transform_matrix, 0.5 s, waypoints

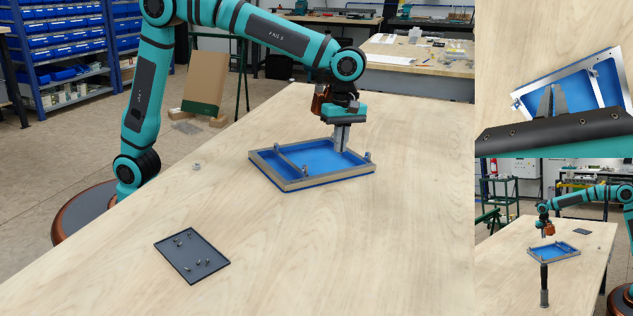R 781 -65 101, 4 -8 -100, -86 -51 1, 6. Base. Camera 812 -1023 518, -29 85 -44, 94 33 0
matrix: 0.511 -0.859 0.036 0.781 -0.855 -0.512 -0.079 -0.065 0.086 0.010 -0.996 0.101; gripper: 0.006
base: 0.000 0.000 0.000

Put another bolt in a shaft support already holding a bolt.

matrix: 0.682 -0.691 0.241 0.841 -0.648 -0.723 -0.237 0.045 0.338 0.006 -0.941 0.080; gripper: 0.000
